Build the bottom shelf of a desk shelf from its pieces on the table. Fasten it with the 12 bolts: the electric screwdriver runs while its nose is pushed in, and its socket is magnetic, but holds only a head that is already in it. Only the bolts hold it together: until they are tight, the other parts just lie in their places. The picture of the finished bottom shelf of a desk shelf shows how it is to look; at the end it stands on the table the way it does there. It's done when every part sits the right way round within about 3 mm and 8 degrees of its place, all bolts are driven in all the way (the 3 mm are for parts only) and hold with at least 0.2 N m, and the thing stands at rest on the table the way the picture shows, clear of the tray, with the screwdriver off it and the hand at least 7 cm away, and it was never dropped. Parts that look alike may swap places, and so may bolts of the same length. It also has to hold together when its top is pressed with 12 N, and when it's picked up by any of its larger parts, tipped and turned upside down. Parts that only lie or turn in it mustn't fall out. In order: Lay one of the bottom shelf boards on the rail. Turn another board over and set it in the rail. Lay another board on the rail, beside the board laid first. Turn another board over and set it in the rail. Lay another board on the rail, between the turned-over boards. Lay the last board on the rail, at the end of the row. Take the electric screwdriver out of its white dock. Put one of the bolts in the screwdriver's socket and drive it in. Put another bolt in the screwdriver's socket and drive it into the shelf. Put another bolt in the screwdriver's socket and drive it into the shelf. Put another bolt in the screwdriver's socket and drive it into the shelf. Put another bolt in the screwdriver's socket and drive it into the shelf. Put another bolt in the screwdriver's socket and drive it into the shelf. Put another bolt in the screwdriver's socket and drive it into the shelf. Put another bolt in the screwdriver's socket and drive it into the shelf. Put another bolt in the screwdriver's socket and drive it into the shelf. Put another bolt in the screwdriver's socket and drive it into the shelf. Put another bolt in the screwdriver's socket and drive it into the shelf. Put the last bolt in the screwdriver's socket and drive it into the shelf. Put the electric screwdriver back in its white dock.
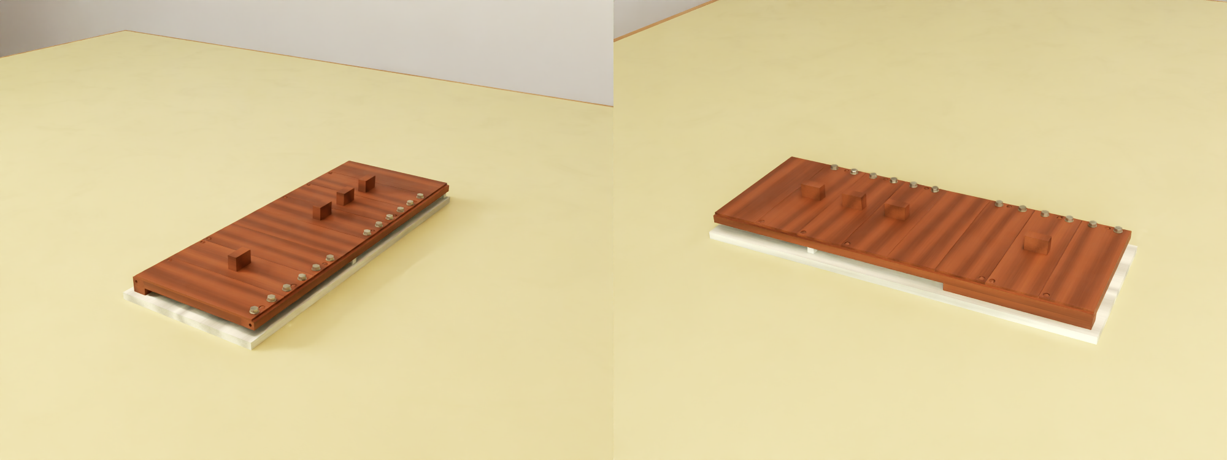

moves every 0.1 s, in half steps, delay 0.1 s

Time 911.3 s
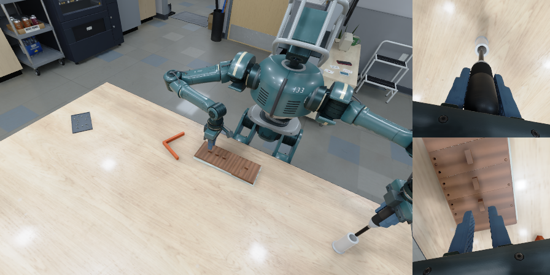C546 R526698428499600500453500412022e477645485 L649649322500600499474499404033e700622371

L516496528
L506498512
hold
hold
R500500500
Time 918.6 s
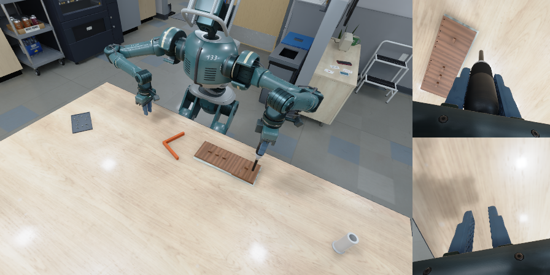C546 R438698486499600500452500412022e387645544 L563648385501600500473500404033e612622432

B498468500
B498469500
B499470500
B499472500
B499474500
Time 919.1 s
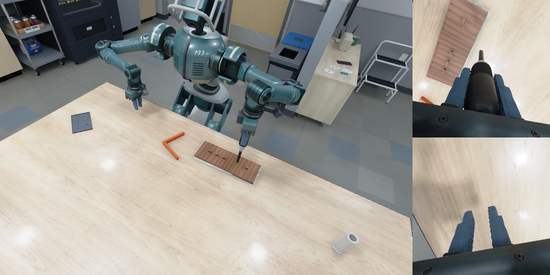C546 R425698495499600500452500412022e375645552 L550648394501600499473500404033e601622440

B498476500
B499479500
B499481500
B499483500
B499485500
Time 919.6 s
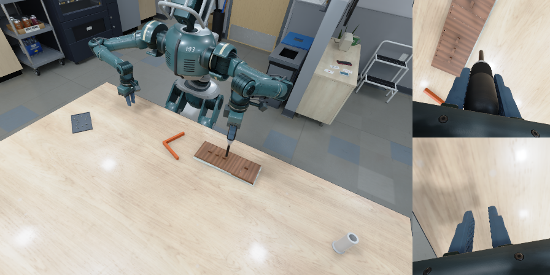C546 R413698502499600500452500412022e363645560 L538648401501600500473500404033e589622448

B499487500
B500489500
B500492500
B500495500
B499497500
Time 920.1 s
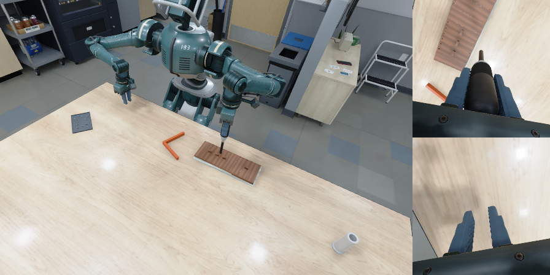C546 R408698505499600500452500412022e359645562 L533648404501600500473500404033e584622450

hold
hold
hold
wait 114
R500500500500500500487
R494498496500502500500
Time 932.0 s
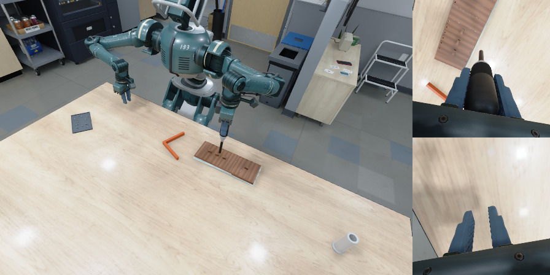C546 R408698506499600500452500412020e359645563 L533648405500600500473500404033e584622451

R486496490500504500500
R470492480502508502500
R452488469504514502500
R439488457506518504500
R431488449506520504500
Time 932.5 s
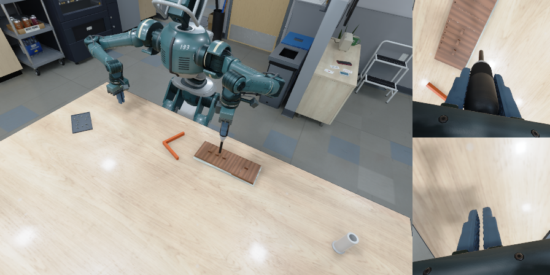C546 R398696499498600503444501417007e358644561 L533648405500600499473500404033e584622451

R427494447506522504500
R423498445504524506500
R425504447504522506500
R425506447504522506500
R425510447504522508500
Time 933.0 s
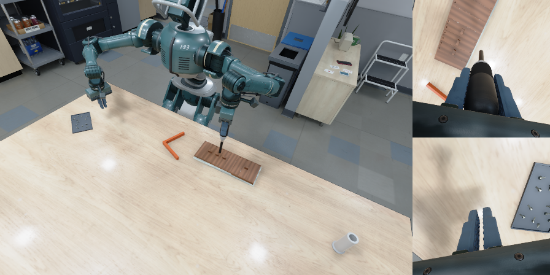C546 R378696484495599509428503431007e360643552 L533648405501600499473500404033e584622451

R425516447504522508500
R427522449504522506500
R427526451504522508500
R439532457504518508500
R454536467502512506500
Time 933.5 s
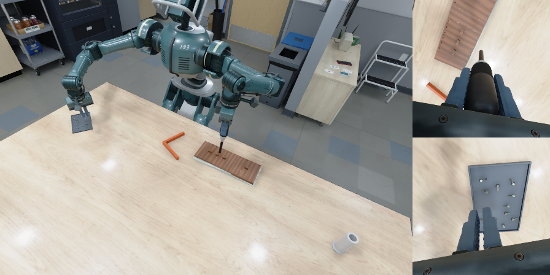C546 R358702471492598515415501447007e364645538 L533648405501600499473500404033e584622451

R474534482500506504500
R490528494
R500518498
hold
hold
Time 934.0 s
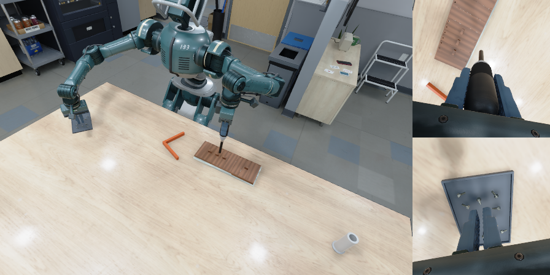C546 R355708469491598516414500450007e366647535 L533648405500600500473500404033e584622451

hold
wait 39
R500506500
R500512500500498500500
R498518502
R498520502500498500500
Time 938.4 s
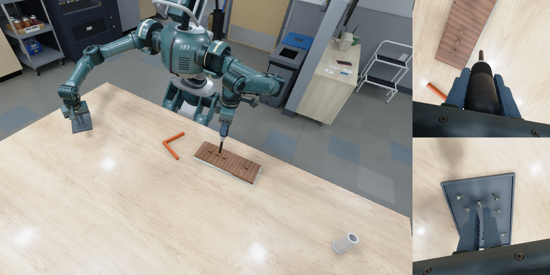C546 R355710469490598516414500449007e366648535 L533648405500600500473500404033e584622451

R500516500500498500500
R500510500
R500506500
hold
R500502500500500500493
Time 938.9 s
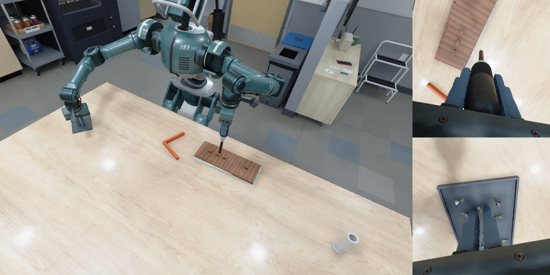C546 R355713469490598515415500448007e367649535 L533648405500600500473500404033e584622451

hold
hold
hold
hold
hold
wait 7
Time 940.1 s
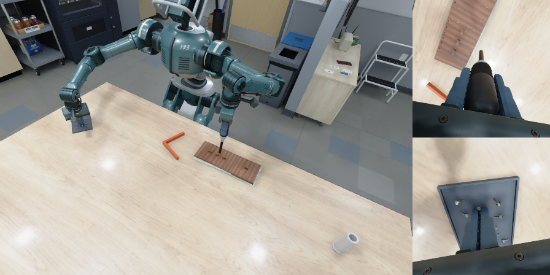C546 R355713469490598515415500448002e367649535 L533648405500600500473500404033e584622451

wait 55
R500496502
R500486500
R512472496498498496500
R528462492496496492500
R554468487494494486500
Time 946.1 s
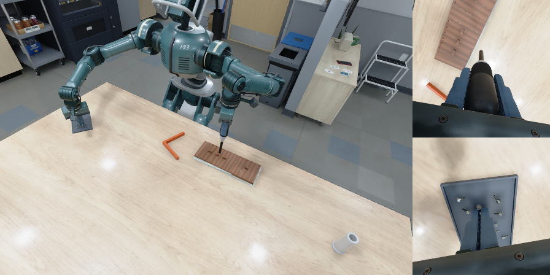C546 R356710468491599515415500447002e366647535 L533648405501600500473500404033e584622451

R582478481492490478500
R598484477490488474500
R602484477490486472500
R604482475488486472500
R604482473486488474500
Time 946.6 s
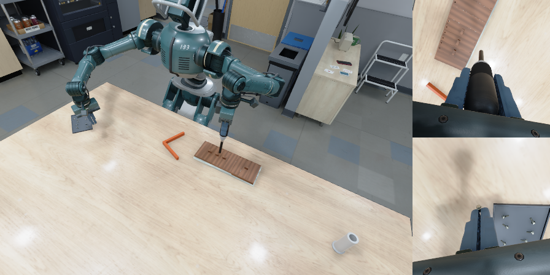C546 R380703463512599507423513438002e367649534 L533648405501600500473500404033e584622451

R606484473486488474500
R604488473486488474500
R606488475484488474500
R602490477482488474500
R600492477482488474500
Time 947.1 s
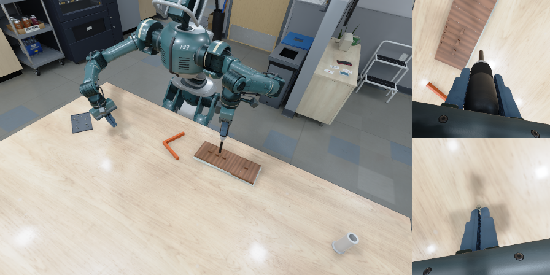C546 R410699455535593496435521427002e371655530 L533648405501600500473500404033e584622451

R600494477482488476500
R604494477482488476500
R602496477480490476500
R602498477480490476500 L496498504
R602496475480492478500 L490498512498500500500
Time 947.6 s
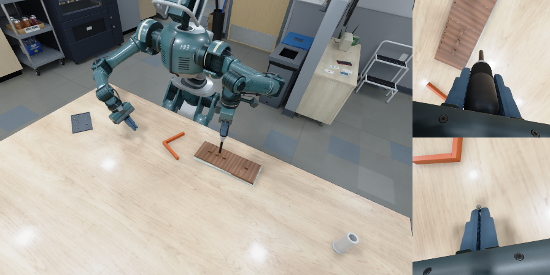C546 R435697450555583487447522418002e377661527 L533648405501600500473500404033e584622451

R604496473478492478500 L474498530494500502500
R604498471478492476500 L455498551490500504500
R600502471478492478500 L441500567486500506500
R600504473476492478500 L431504577486500506500
R598506475476494480500 L429510581486500506500
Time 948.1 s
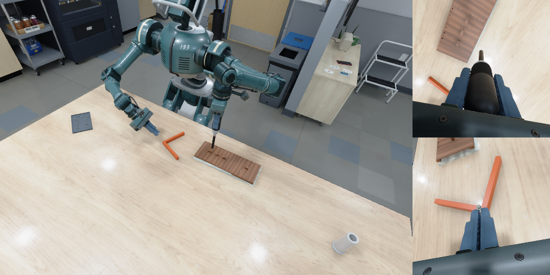C546 R466697441574563477460514410002e392673520 L522649417498600490474490404033e585623452

R598506475476496480500 L427514581486500506500
R592504477478496480500 L427520579486500506500
R578504481480496484500 L429526577486500506500e466490474
R558504487484498488500 L439530567488500506500
R538502492490500492500 L455528549492500506500
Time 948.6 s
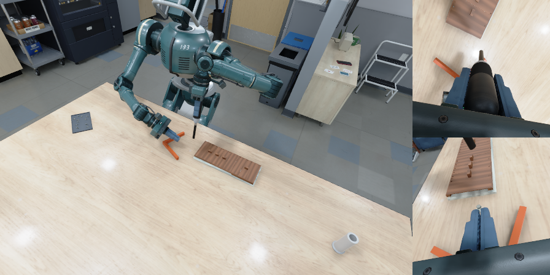C546 R490698436585544470465502406002e406682517 L503655438493597477475476406033e578621446

R520500496 L474524530496500504500
L490520512
L498512502
hold
hold
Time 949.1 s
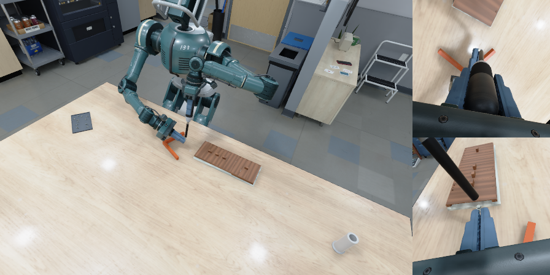C546 R494698435586541468465500406002e408682517 L498660443491596474475472407033e576622444

R500500500
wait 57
L500500500
L500504502498496502500
L500510504500492504500
L500514504500490504500
L500514504500488504500
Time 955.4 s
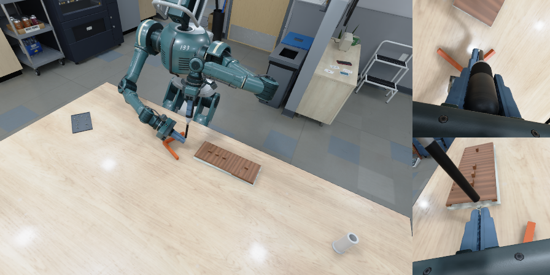C546 R494698435586541468465500406002e408682517 L498662444490596474479472406033e576623445

L500508502502486504500
L500504498502486504500
L500504498502488504500
L500502496502488504500
L498498492504490502500
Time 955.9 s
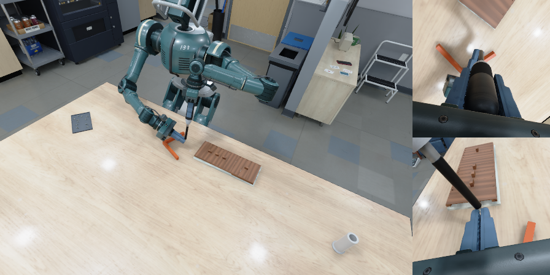C546 R494698435585541468465500406002e408682517 L498664444490596474492473404033e577624445

L496496488508490498500
L492494482514490496500
L490492478518490494500
L490494476520492494500
L490498476520494494500
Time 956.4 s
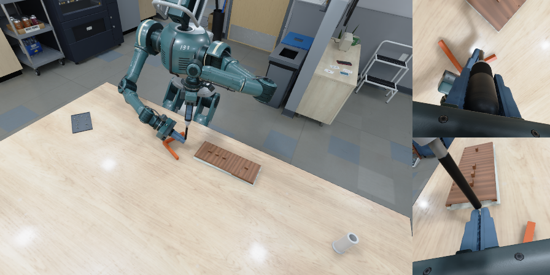C546 R494698435585541468465500406002e408682517 L496663440495599487500487401033e572624442

L492498480518498494500
R500498500 L494500486512506496500
L498500492504514498500
L500500498500522498500
L500500500500526500500e500494500
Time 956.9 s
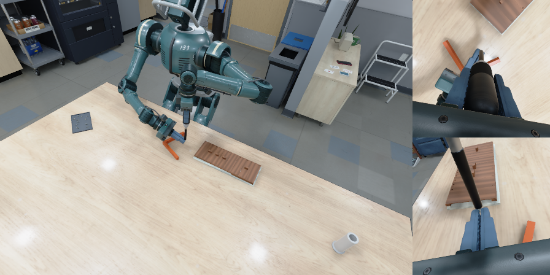C546 R494698435585541468465500406002e408682517 L495663436499600499495499400033e569624440

L500500500500526500500
R500498500498500498500 L500500500498526500500
L500502502498526500500
L500500500500526500500
L500500500500526500500
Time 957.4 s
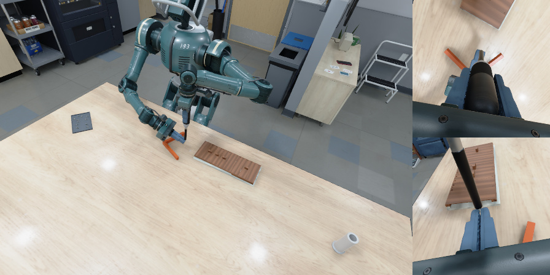C546 R494699435586541468465500406002e409682517 L495663436499600499473498404033e569623440

L500498500500526500500
L498498500500524500500
L498498500500520500500
L500500500500512500500
hold
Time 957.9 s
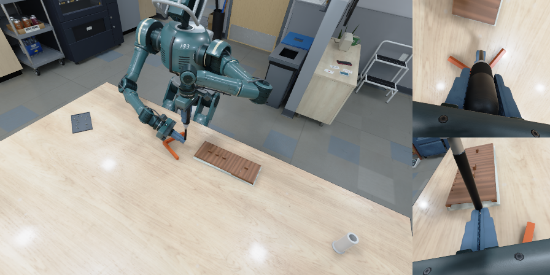C546 R494698435586540468465499406001e409681517 L495663435499600499450499413033e569624440

L500500502500498500500
hold
L500498500500498500500
L500498500
hold
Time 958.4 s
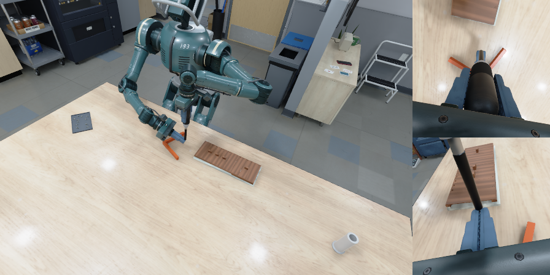C546 R494698435586540468465499406001e409682517 L495663436499600499451498413033e569624440

hold
hold
hold
hold
hold
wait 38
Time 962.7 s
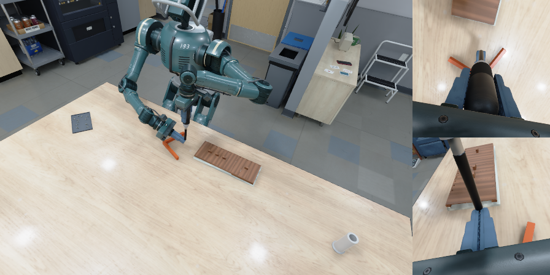C546 R494698435586540468465499406001e409682517 L495663435499600499451498413033e569624440

hold
hold
hold
hold
hold
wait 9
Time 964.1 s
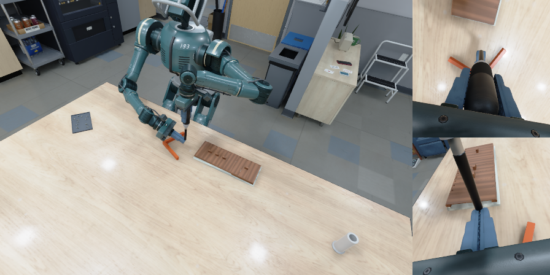C546 R494698435586540468465499406001e409682517 L495663435499600499451498413033e569624440

hold
hold
hold
hold
hold
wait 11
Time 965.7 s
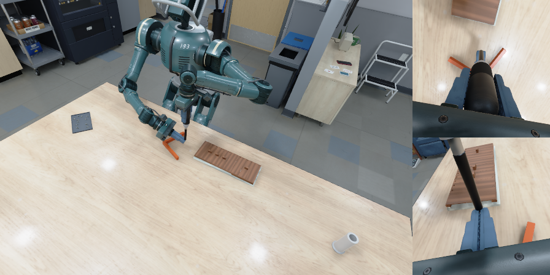C546 R494698435586540468465499406001e409682517 L495663435499600499451498413033e569624440

hold
hold
hold
hold
hold
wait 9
